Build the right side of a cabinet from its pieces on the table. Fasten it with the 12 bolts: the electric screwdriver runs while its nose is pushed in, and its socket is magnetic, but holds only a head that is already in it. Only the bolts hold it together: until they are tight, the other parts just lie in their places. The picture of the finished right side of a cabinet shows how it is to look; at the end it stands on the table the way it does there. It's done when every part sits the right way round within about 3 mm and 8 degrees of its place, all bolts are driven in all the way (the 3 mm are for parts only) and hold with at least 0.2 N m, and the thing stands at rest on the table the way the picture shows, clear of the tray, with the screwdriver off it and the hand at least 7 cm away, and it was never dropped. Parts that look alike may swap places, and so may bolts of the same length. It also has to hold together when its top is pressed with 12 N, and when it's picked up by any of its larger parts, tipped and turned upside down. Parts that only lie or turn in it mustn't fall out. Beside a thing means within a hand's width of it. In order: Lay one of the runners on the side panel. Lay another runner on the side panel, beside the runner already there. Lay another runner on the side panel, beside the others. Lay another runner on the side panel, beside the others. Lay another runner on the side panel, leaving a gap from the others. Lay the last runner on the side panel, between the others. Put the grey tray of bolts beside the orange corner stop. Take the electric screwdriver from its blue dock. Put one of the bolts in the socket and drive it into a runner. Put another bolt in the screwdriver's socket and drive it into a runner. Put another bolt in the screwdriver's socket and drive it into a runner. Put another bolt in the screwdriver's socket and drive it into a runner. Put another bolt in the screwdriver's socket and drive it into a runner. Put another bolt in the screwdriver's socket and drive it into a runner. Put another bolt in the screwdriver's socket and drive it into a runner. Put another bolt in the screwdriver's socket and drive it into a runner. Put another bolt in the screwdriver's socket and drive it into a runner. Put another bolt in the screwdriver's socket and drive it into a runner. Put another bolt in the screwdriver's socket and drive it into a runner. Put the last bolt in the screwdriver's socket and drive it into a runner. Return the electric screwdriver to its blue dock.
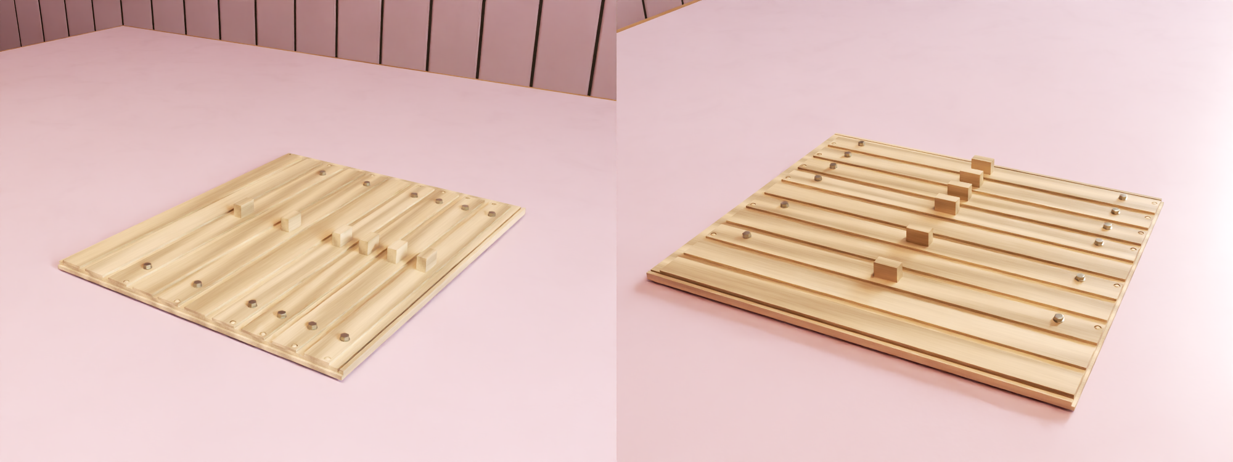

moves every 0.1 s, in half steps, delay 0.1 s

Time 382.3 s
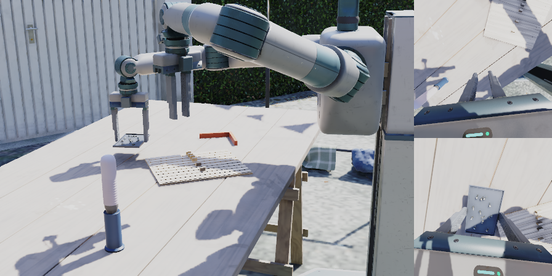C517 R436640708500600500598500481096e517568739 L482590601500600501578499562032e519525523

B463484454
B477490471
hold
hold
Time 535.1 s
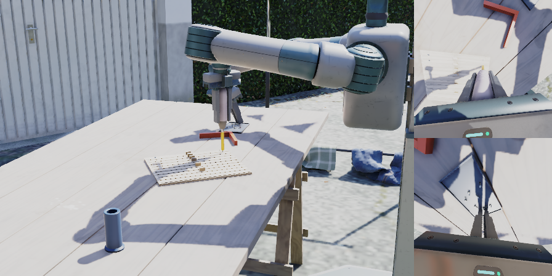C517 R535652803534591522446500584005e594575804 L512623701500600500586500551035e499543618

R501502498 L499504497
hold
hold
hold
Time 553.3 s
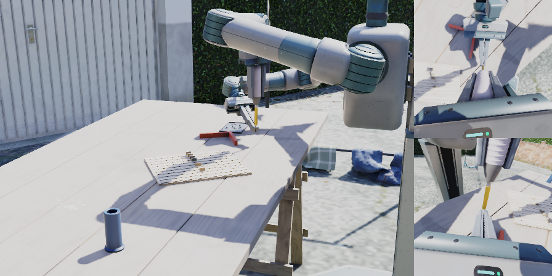C517 R545639729529547417406500467002e608602803 L545608728500600501586499550035e512536650

R500494504519500507500
R500496504517500506500
R499494502512500504500
R500494500508500502500
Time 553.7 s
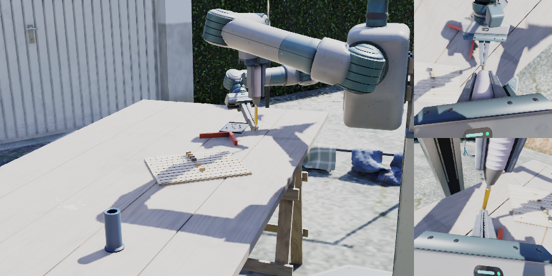C517 R545639730527557423406500467002e609598804 L545608729500600501586499550035e512536650

hold
hold
hold
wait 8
L503498495500488500500
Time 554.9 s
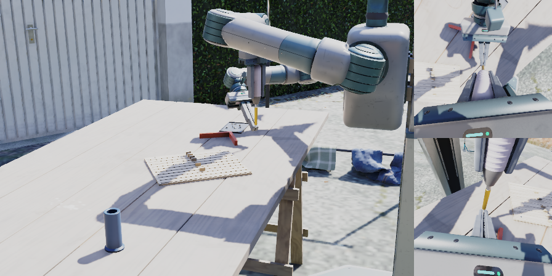C517 R545639730526560424406500467002e608597805 L545607729500600501586499550035e512536650

L503498495500456500500
R499496497 L502498496498420499500
L504498497498398499500e511474505
L504498497498410499500
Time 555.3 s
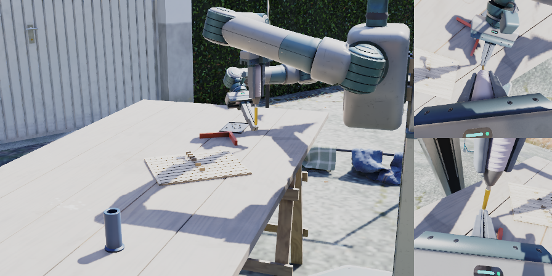C517 R544639730526560424406500467002e608597805 L545607728500600501569499573035e512535649

L504496497500476500500
L504496497500544500500
L502498496498592499500
L502498496498610499500
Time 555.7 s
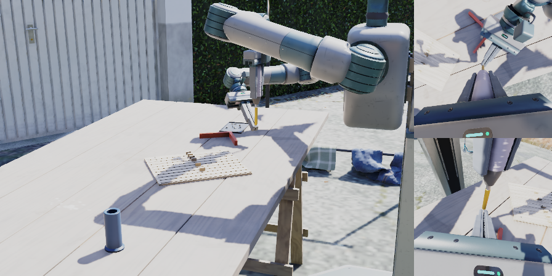C517 R544639730527559424406500467002e608597805 L545608728499600501561500579035e513532650

L502496496499612497500
L502496496501614498500
L502496496501612498500
L502496496501596498500
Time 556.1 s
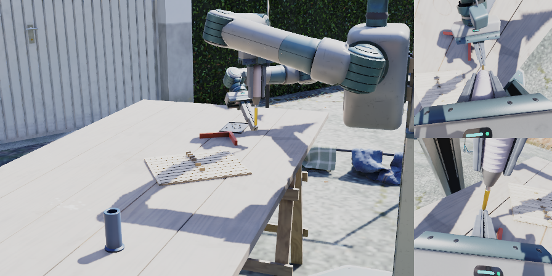C517 R544639730527559424406500467002e608597805 L545608728500600501597500525035e512536650

L502494496498546499500
L503494499498498499500
L503492499500480500500
hold
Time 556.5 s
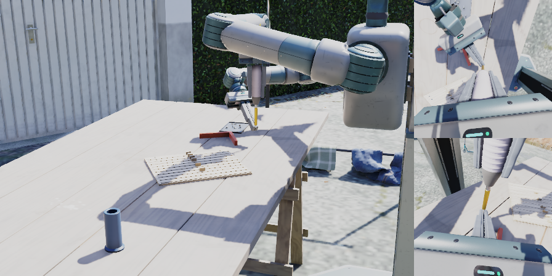C517 R544639730527559424406500467001e608597805 L545608728500600500600500500035e511539650

R501498498
L502494496501498498500
hold
hold
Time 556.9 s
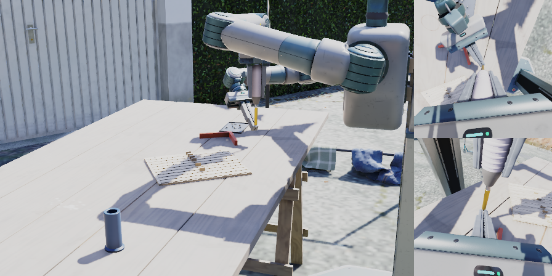C517 R544639730527559424406500467002e608597805 L545608728500600501600500504035e511538650

hold
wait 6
R501498498502502501500 L502494496500530500500
R501498498505502503500 L501496498500570500500
L501498498500548500500
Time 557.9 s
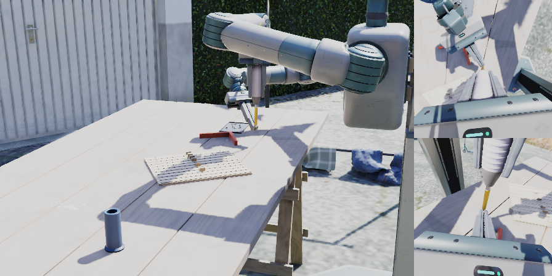C517 R544639730526559424405500467002e608597805 L545608728500600501600500496035e511538650

L502496496498482499500
L504496497498412499500
L504496497501376498500
L502496496500366500500
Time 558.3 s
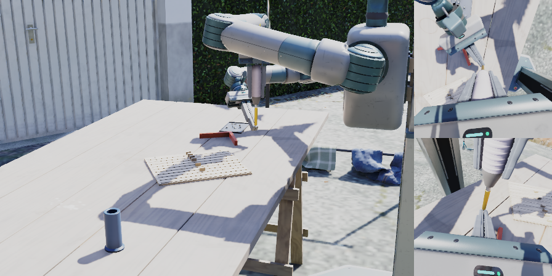C517 R544639730525561425405500468001e609596805 L545608728500600500600500508035e511539650

L502496496500364500500
L502496496500364500500e509470500
L504496497500366500500
L504496497500428500500
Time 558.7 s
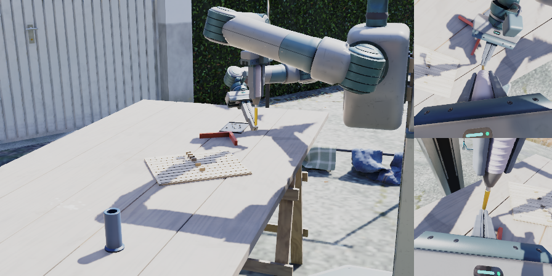C517 R544639730525561425405500468001e609596805 L545608728500600500564500577035e512534650

L504496497501514498500
L501496498501590498500
L501496498501624498500
L499496497501634498500
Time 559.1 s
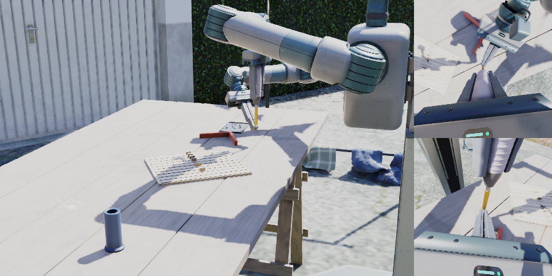C517 R544639730525561425405500468002e609596805 L545608729500600500569500572035e513533650

L501496498501634498500
L501494498501606498500
L502494496501562498500
hold
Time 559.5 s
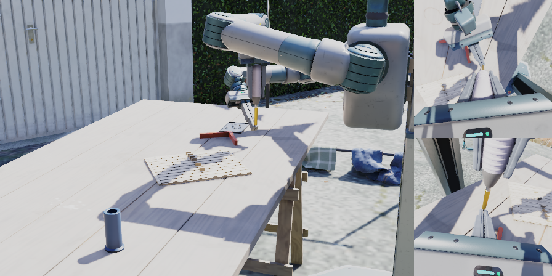C517 R544639730526561425405500468002e608596805 L545608729500600500600500509035e511538651

hold
hold
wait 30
R502500496502500501514
R502500496502500501508 L501496498
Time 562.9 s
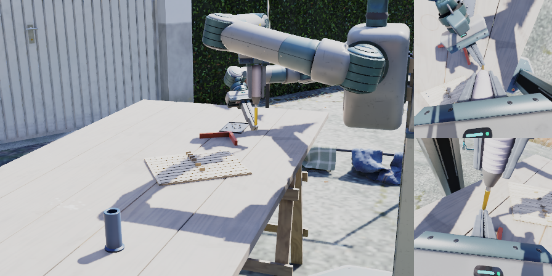C517 R544639730525561425405500468002e609596805 L545608728500600501600500504035e511539650

hold
R501498498
R500498500 L502494496
R499498502 L502492496
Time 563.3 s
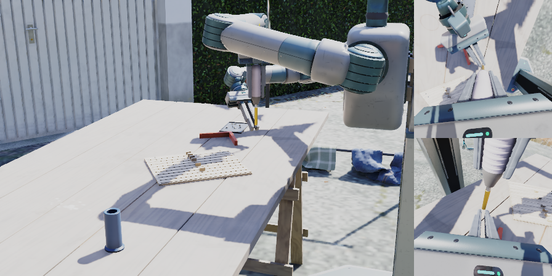C517 R544639730525561425405500468010e609596805 L545608729501600501600499504035e511539650

R497498510 L498488495
R494498521 L491484491499498502500
R490500542505500498500 L474482480500496500500
R488504565514502498500 L449486468500492500500
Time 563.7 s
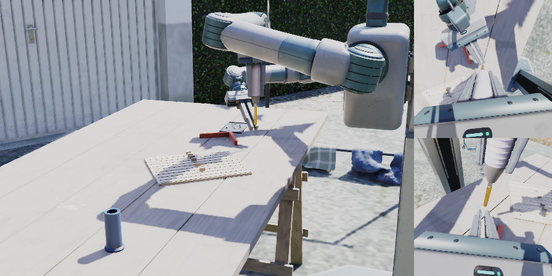C517 R544639733525561425405500468010e608596805 L544606728500600500600500505035e511539650

R486510587530506497503 L425494454500488500500
R484516604551510496503 L405502439500484500500
R485518615566514497497 L395508432500482500500
R487518625577518498500 L388512429500482500500
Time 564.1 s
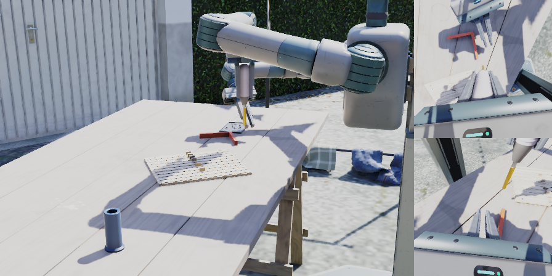C517 R541641748524574437404507472013e608592807 L531606720501600500599499512035e506539641

R488514632581522502500 L386514428499482502500
R488512637584524506500 L386516428499482502500
R488512637585524509500e502452510 L389514427499482502500e476514419
R488512637583526512500 L389514427500482500500
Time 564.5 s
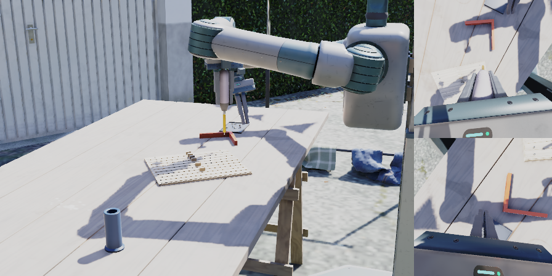C517 R538644770517595475402515490005e609582809 L512609708501600500597499522035e501542626

R487510630580524515500 L387512426502480501500
R490510618572524518500 L388514429502480501500
R490512596559518516500 L387512431499482502500
R494514566543512512500 L387510431499482502500
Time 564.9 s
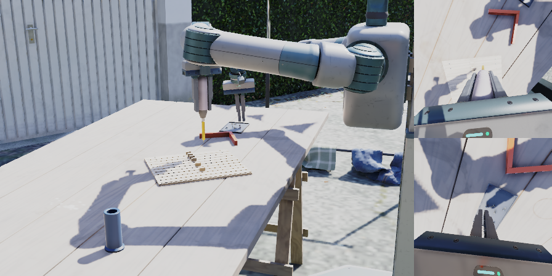C517 R536647792508598517401506510005e610577811 L493612696501600501594499533035e497544612

R497514537525506508500 L386508432499482502500
R499514515513504504500 L384508433499482502500
R501510503 L387510435499482502500
R501508498 L394512439499484502500
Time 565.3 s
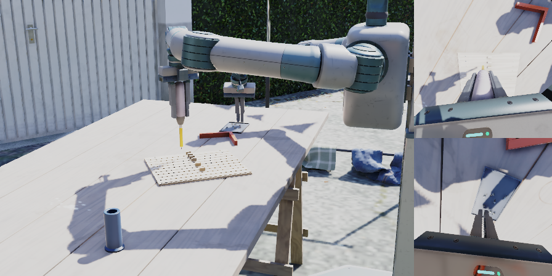C517 R535649799504595531401500515005e611578811 L473614685501600500590499543035e496547604

R501504498 L412516447502486501500
L436518462502490501500
L460516473
L481512488499496502500
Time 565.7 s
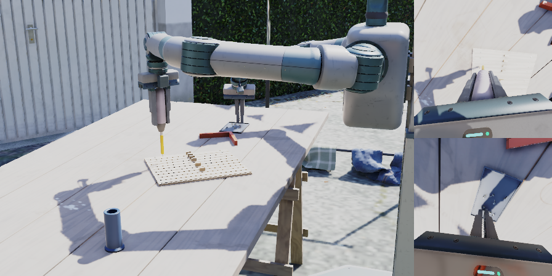C517 R535651799504595531401500515005e610579810 L459618677501600501587499550035e496550600

L494508495
L500506500
L503502499
hold
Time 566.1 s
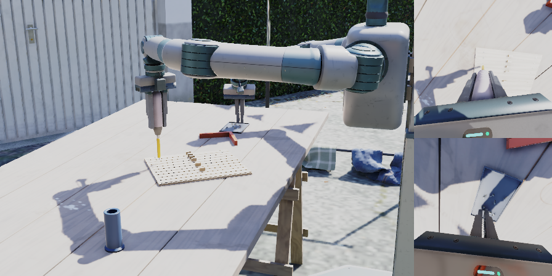C517 R535651799504595531401500515005e610579810 L457620676500600500586500551035e496551600

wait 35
R501498498 L501496498
R502500496 L500498500
R502504496 L498500504
R502510496 L496504507
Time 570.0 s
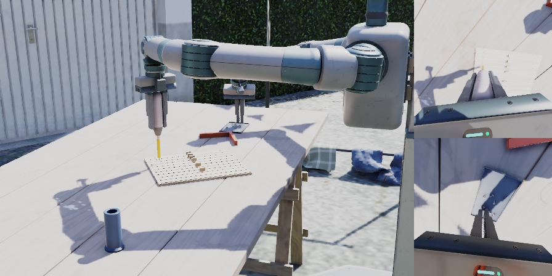C517 R535651799504595531401500515005e610579810 L457620676500600500586500551035e496552600

R501512498 L494506508
R501510498 L495506506
R501506498 L496506504
R502502496 L499504502
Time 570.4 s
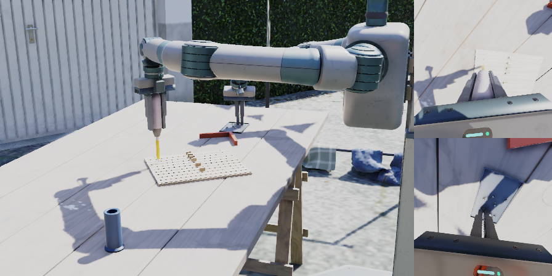C517 R535653799504595531401500515005e610580810 L456622678500600500586500551035e496553602

L503504499
L503504499
hold
hold
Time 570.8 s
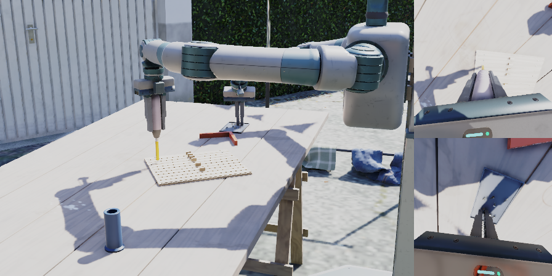C517 R535653799504595531401499515005e610580810 L456623678500600500586500551035e496553603

hold
L501502498
hold
hold
L501502498502500501500
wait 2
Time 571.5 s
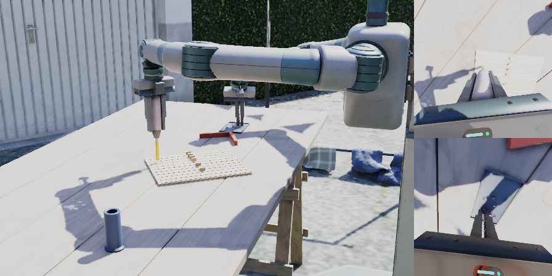C517 R535653799504595531401499515005e610580810 L456623678500600500586500551035e496553603

hold
L501500498
L500498496
L501496494
L504498493
L506498496
